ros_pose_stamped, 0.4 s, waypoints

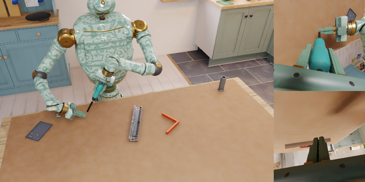R 366 -214 61, 0 80 -60, -100 0 0, 2. L 368 -103 236, 1 -50 -86, -35 -81 47, 37. Base. Camera 1577 -175 1108, -78 20 -60, 26 97 -1
right_pose: {position: {x: 0.3663, y: -0.2135, z: 0.0613}, orientation: {x: -0.634, y: 0.633, z: 0.315, w: 0.314}}
right_gripper: {position: 0.0018}
left_pose: {position: {x: 0.3677, y: -0.1029, z: 0.2362}, orientation: {x: 0.950, y: -0.170, z: 0.051, w: 0.256}}
left_gripper: {position: 0.0371}
base: {forward: 0.0000, left: 0.0000, turn_left: 0.000}

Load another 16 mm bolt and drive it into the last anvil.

right_pose: {position: {x: 0.3659, y: -0.2137, z: 0.0612}, orientation: {x: -0.635, y: 0.632, z: 0.314, w: 0.314}}
right_gripper: {position: 0.0027}
left_pose: {position: {x: 0.3679, y: -0.1037, z: 0.2352}, orientation: {x: 0.950, y: -0.170, z: 0.051, w: 0.256}}
left_gripper: {position: 0.0271}
